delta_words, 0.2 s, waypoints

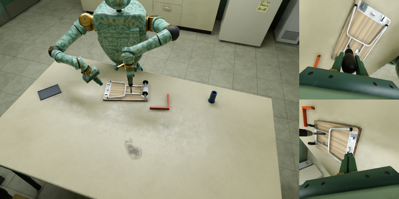R -336 1009 1010, 54 84 -2, -78 48 -40, 2. L -125 946 981, -2 100 0, -22 0 98, 34. Base. Camera 1854, 0 76 65, 100 -1 0

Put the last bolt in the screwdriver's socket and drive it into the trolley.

R right 13 down 1 tipnear 5 ccw 7 tipright 1 open 1 L right 1 down 4 tipaway 0 close 10
